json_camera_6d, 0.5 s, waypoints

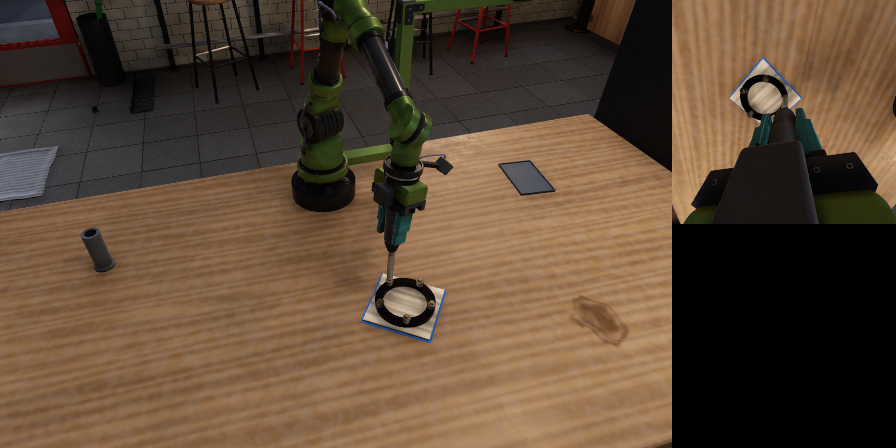R 106 15 927, -7 80 60, -56 -53 64, 34. Camera 782, -2 -76 -65
{"arm": {"position": [0.106, 0.015, 0.927], "rotation": [-0.826, 0.287, -0.485, -0.559, -0.528, 0.639], "gripper": 0.034}}

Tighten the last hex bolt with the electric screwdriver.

{"arm": {"position": [0.106, 0.018, 0.928], "rotation": [-0.824, 0.280, -0.493, -0.561, -0.526, 0.639], "gripper": 0.000}}
